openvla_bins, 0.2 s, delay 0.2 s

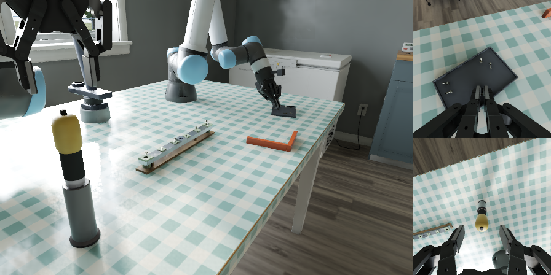R -178 -79 341, -3 92 39, -75 24 -62, 63. L 291 -147 1168, 35 93 -11, -78 22 -59, 6. Camera 342, 3 -92 -39

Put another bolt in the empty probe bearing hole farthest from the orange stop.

128 128 128 128 128 128 187 128 125 126 128 128 128 1
